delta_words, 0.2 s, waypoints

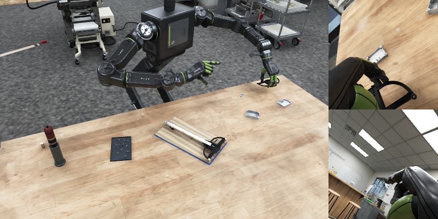R 235 641 1100, 88 43 22, 42 -90 10, 72, tips 15 -12 123, 15 106 124, 6 44 75, -10 40 66, -21 39 59. L 626 848 1341, 0 100 0, -44 0 90, 47, tips 15 -15 124, 24 -77 125, 6 -78 125, -10 -42 57, -22 -41 52. Base. Camera 907, 0 62 79, 100 -1 0

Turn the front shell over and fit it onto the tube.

R left 2 down 16 near 4 tipaway 14 cw 2 tipleft 5 close 1t500500500i500500500m500500500r500500500l500500500 L right 0 close 15t501492499i500504499m500503499r500500500l500501501 B500500500
